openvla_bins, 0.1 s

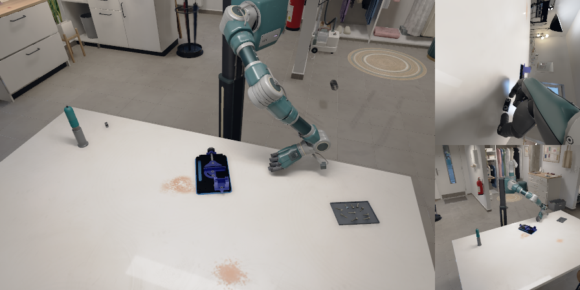R 242 83 1234, -53 18 83, -69 48 -55, 23, tips 17 20 107, 16 74 108, 6 44 74, -10 40 66, -21 39 60. Base. Camera 886, 0 -75 -66

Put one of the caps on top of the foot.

128 128 129 128 128 128 62 128 128 128 128 128 128 128 128 128 128 128 128 128 128 128 128 128 128
